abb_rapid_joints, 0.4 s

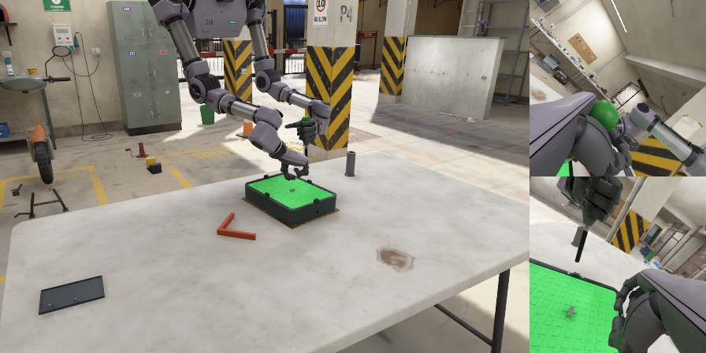R joints 20 -4 61 40 -63 -68, 529 -99 140, 2 18 -98, 54 82 16, 1, tips 15 35 108, 22 58 110, 5 44 75, -11 40 66, -27 38 59. L joints 10 0 68 100 -78 -18, 431 -2 293, -38 -92 5, -92 37 -13, 0, tips 15 -22 123, 19 -28 114, 5 -43 76, -11 -39 74, -26 -36 72. Torso joints 682. Base. Camera 1252 -1125 641, -60 71 -37, 76 65 -1
T_ROB_R: MoveAbsJ [20.0,-4.3,61.5,40.4,-62.6,-67.8], vmax, fine, tool0;
T_ROB_R: g_MoveTo 0.9;
T_ROB_R: Set_thumb [15.3,34.9,108.2];
T_ROB_R: Set_index [21.9,58.0,109.8];
T_ROB_R: Set_middle [5.0,43.6,74.5];
T_ROB_R: Set_ring [-11.3,39.8,66.3];
T_ROB_R: Set_little [-27.0,37.6,59.3];
T_ROB_L: MoveAbsJ [9.8,0.3,68.1,100.1,-77.5,-18.5], vmax, fine, tool0;
T_ROB_L: g_MoveTo 0.0;
T_ROB_L: Set_thumb [14.7,-21.6,123.4];
T_ROB_L: Set_index [18.9,-27.9,114.5];
T_ROB_L: Set_middle [5.0,-42.9,75.8];
T_ROB_L: Set_ring [-11.0,-39.1,74.2];
T_ROB_L: Set_little [-26.5,-36.0,72.0];
Set_torso [682.4];
Set_base [0.0,0.0,0.0];

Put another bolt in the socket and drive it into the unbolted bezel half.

T_ROB_R: MoveAbsJ [9.8,1.2,73.5,44.2,-72.2,-76.0], vmax, fine, tool0;
T_ROB_R: g_MoveTo 1.1;
T_ROB_R: Set_thumb [15.3,35.3,108.4];
T_ROB_R: Set_index [21.6,57.4,109.4];
T_ROB_R: Set_middle [5.0,43.8,73.7];
T_ROB_R: Set_ring [-11.3,39.8,66.4];
T_ROB_R: Set_little [-27.3,37.4,59.1];
T_ROB_L: MoveAbsJ [10.1,0.9,70.2,106.5,-84.2,-22.0], vmax, fine, tool0;
T_ROB_L: Set_thumb [19.6,-40.0,120.2];
T_ROB_L: Set_index [17.9,-13.0,100.8];
T_ROB_L: Set_middle [5.0,-42.4,72.5];
T_ROB_L: Set_ring [-11.0,-40.6,65.8];
T_ROB_L: Set_little [-26.7,-37.3,58.9];
Set_base [0.0,-0.1,0.0];
